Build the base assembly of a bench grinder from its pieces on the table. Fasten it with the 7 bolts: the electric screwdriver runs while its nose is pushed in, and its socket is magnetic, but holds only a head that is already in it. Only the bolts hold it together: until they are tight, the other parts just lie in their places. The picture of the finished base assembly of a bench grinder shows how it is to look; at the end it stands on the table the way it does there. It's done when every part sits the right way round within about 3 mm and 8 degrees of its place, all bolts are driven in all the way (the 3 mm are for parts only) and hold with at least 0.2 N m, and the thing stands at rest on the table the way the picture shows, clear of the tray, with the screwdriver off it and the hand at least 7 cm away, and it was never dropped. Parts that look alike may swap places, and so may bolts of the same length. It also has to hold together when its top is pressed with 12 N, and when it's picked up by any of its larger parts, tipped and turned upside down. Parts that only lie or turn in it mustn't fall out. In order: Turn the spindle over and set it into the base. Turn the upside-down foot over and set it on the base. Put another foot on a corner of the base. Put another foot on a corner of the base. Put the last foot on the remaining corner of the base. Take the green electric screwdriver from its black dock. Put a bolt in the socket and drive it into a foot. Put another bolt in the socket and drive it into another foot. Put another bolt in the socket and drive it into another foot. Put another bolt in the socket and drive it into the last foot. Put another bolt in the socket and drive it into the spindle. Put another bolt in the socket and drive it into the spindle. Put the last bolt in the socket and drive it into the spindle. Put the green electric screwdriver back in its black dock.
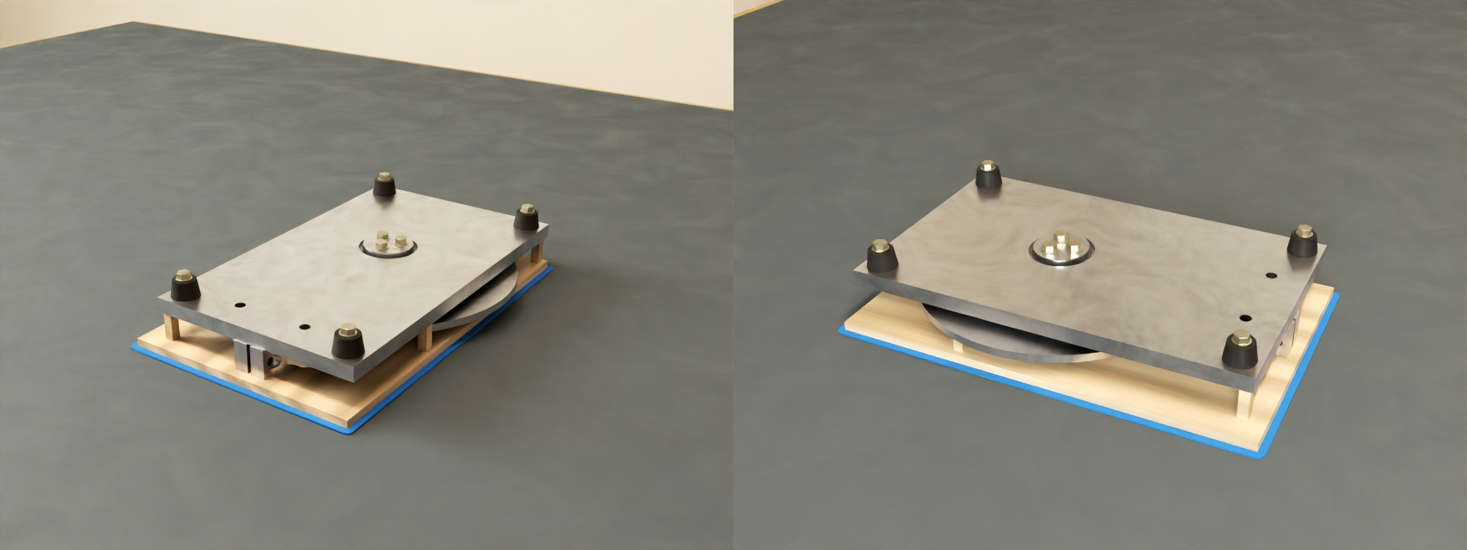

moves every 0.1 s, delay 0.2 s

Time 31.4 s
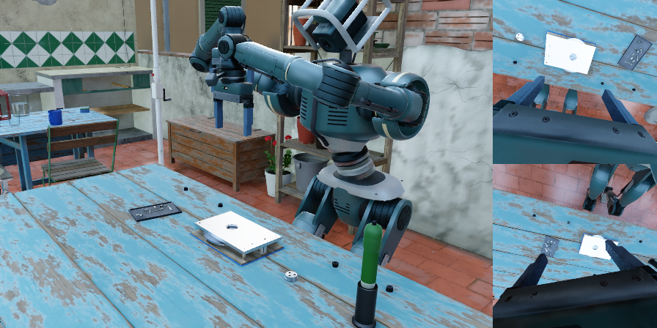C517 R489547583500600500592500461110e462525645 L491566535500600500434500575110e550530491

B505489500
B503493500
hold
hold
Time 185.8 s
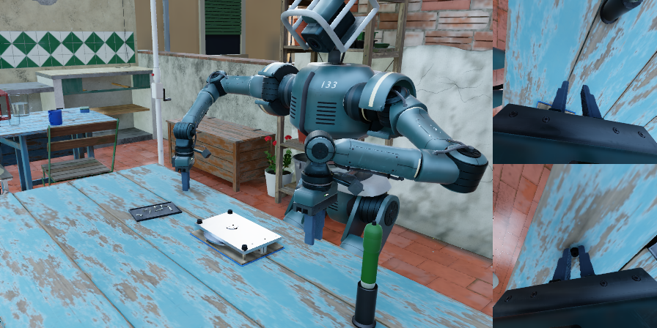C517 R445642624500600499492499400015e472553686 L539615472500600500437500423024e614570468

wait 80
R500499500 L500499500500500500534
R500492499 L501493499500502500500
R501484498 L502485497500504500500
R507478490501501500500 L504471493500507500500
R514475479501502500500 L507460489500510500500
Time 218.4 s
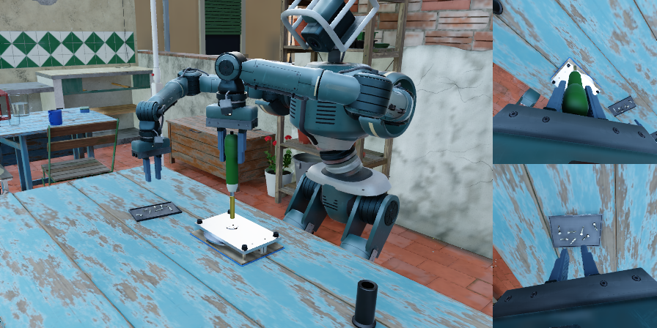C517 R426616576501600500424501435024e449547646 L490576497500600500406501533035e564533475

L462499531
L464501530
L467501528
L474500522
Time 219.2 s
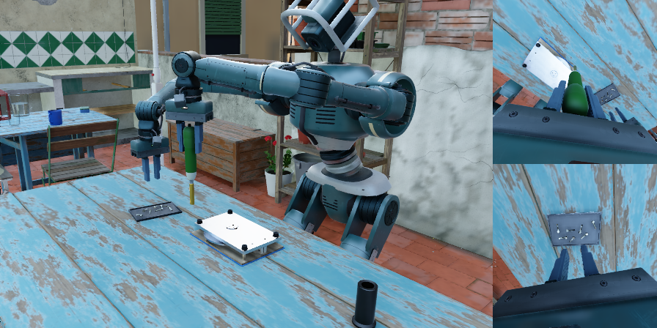C517 R426615576500600500424500435024e449547646 L464577519500600500406500533035e536533500

hold
hold
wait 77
R500501500500498500500
R501503500500492500500
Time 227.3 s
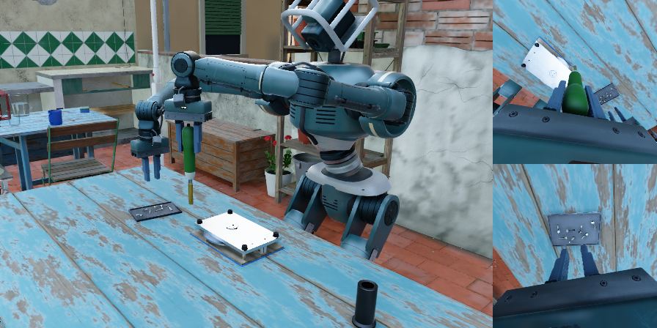C517 R426615576500600500424500435024e449547646 L464577520500600500406500533035e536533501

R502506500500485500500
R502509499500476500500
R502512498500469500500
R503514497500464500500e499502496
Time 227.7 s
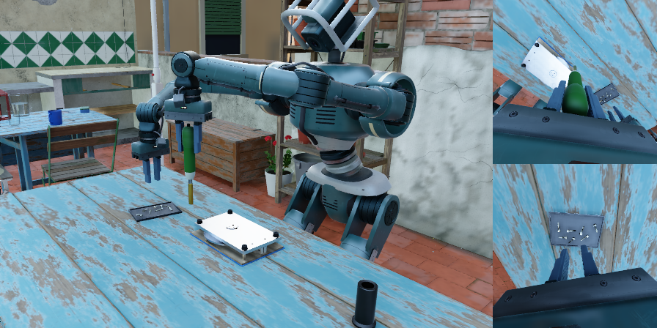C517 R426617576500600500435500424024e449547646 L464577520500600500406500533035e536533501

R503514498500462500500
R503513498500462500500
R504514498500462499500
R504514498500461499500
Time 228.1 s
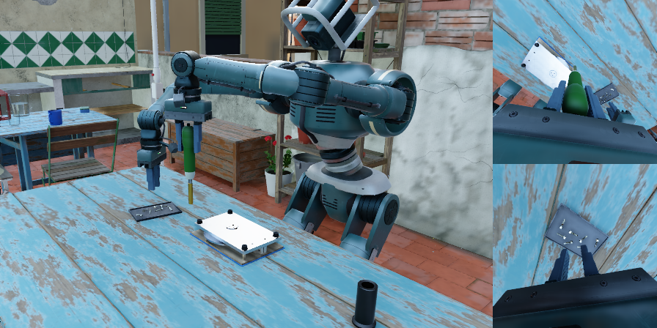C517 R427623575500600500483500401024e449549644 L464577520500600500406500533035e536532501

R503516499500462500500
R503518500499467500500
R502521500500474500500
R500521500500486500500
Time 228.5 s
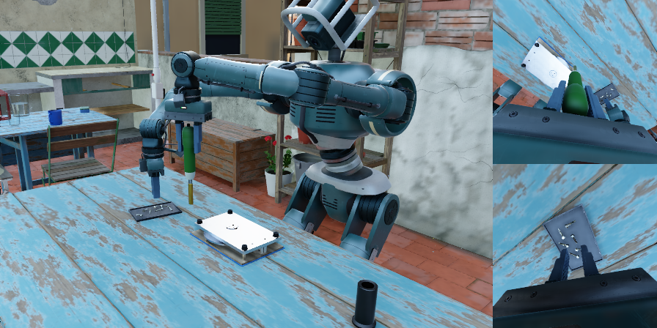C517 R429630574500600500538500407024e448552643 L464577520500600500406500533035e536532501

R499517500e499503495
Le501500501
R500501499
hold
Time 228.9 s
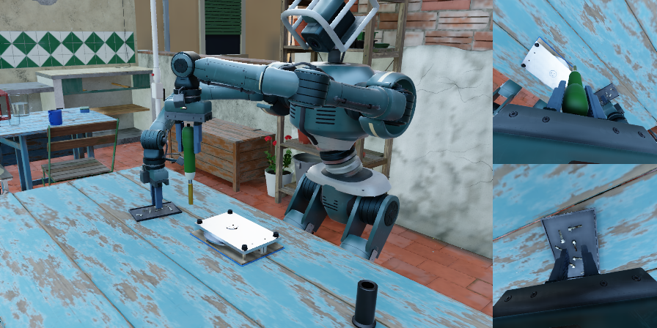C517 R429638574500600500554500416024e448554641 L464577520500600500406500533035e536533501

hold
hold
hold
hold
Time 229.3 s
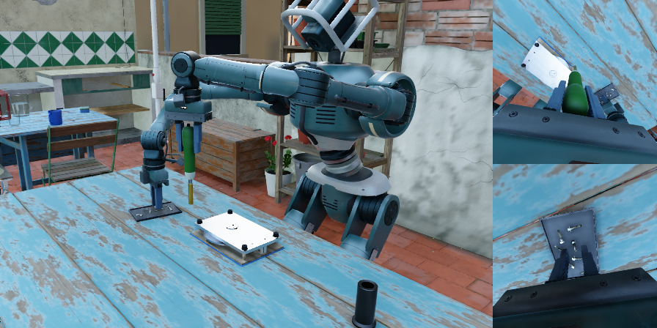C517 R429638574500600500553500415024e448554640 L464577520500600500406500533035e536532501

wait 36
R500501501500500500487
R500503501
R501505500
R501506499
R501506500
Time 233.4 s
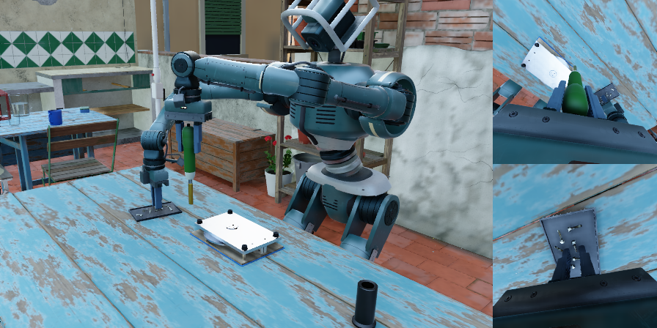C517 R429638574500600500553500415013e448554640 L464577520500600500406500533035e536532501

R501504500
R501503500499501501500
R501503500
R500502500500500500500
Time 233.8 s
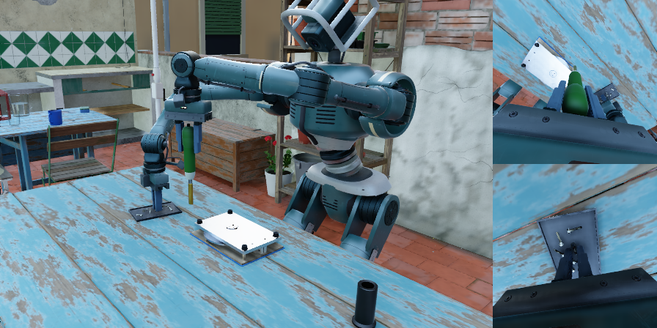C517 R429640574500600500553500415011e448555640 L464577520500600500406500533035e536532501

R500501500
R500500500
R500500500500500500497
hold
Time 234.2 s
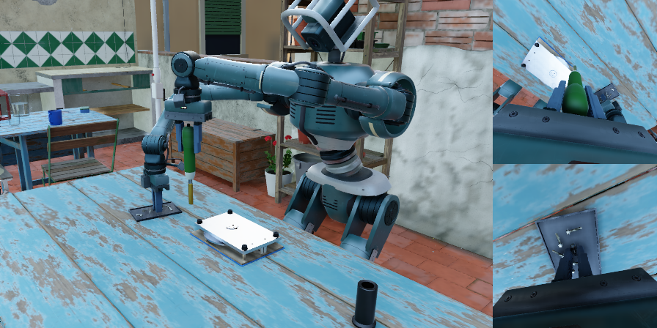C517 R429641574500600500553500415011e448555640 L464577520500600500406500533035e536532501

hold
hold
hold
R502500501
R504501503
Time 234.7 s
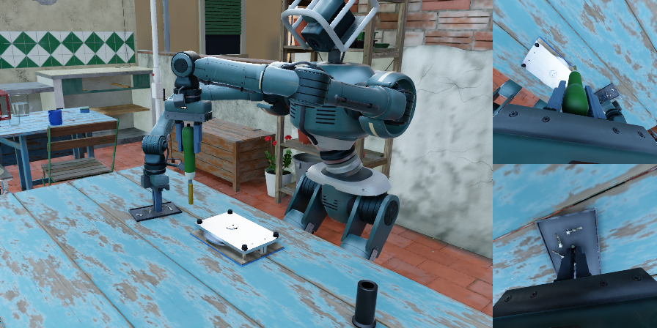C517 R429641574500600500553500415006e448555640 L464577520500600500406500533035e536532501

hold
R501501501
R501500500500500500494
hold
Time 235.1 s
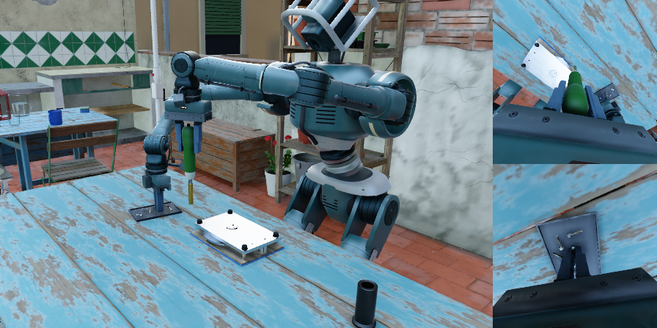C517 R430642574500600500553500415006e448555640 L464577520500600500406500533035e536532501

hold
hold
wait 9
R500494500
R500486499499501500500
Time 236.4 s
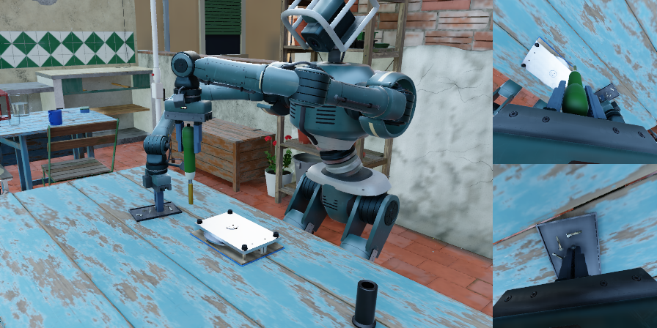C517 R431642574500600500553500415003e448555640 L464577520500600500406500533035e536532501

R504478492495507496500
R509477484490514492500
R515483476486521486500
R520490472483526482500
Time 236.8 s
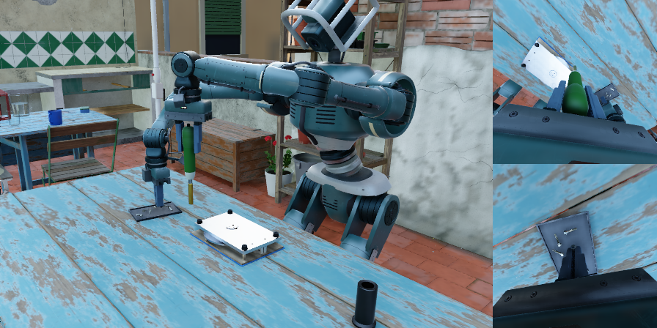C517 R431636573501600496549496413003e448554642 L464577520500600500406500533035e536532501

R521493470483528479500
R520492470483527477500
R520491469485526474500
R520491470486524472500
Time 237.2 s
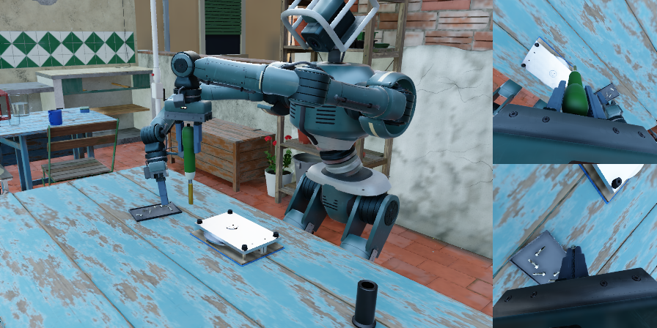C517 R439630560521592466506464407003e449556646 L464577520500600500406500533035e536532501

R520491470488523470500
R519489471489521469500
R519488471490519467500
R519489472491517466500
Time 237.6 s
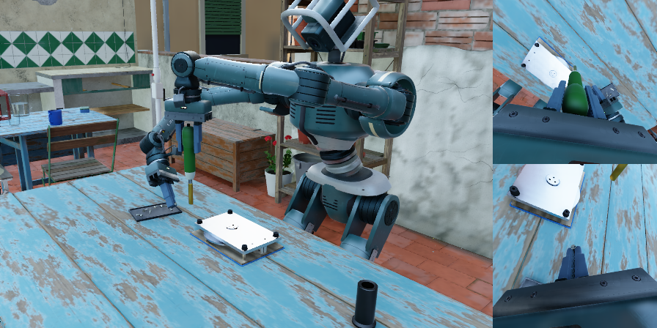C517 R447626547538569439457455422003e450563647 L464577520500600500406500533035e536532501

R519489473492514465500
R520488474492511464500
R520489475493508467500e507527486
R518492475495506472500
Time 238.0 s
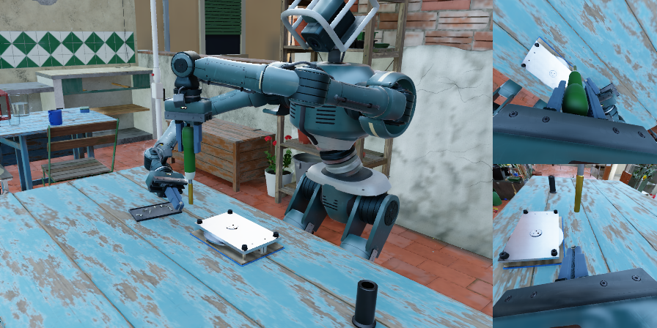C517 R454622534548537420422477442003e453574645 L464577520500600500406500533035e536532501

R515495477497503483500
R511497482498501493500
R507499489
hold
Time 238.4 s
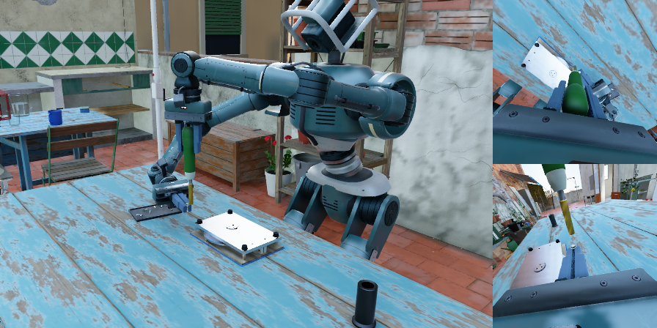C517 R461619524551513415414500449003e455584638 L464577520500600500406500533035e536533501

R500500500
hold
hold
hold
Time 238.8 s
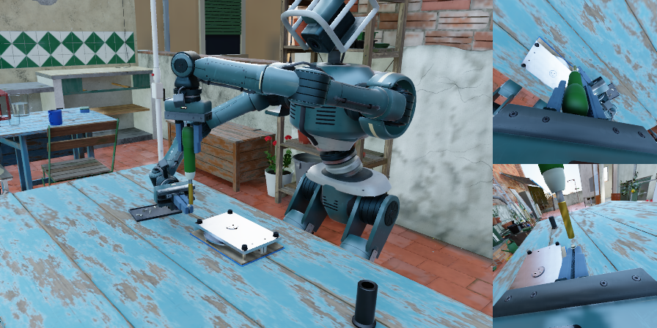C517 R462619522551513415414501449003e456585636 L464577520500600500406500533035e536533501

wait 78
R502499498
R504497495
R506496493
R505497493
R503498495
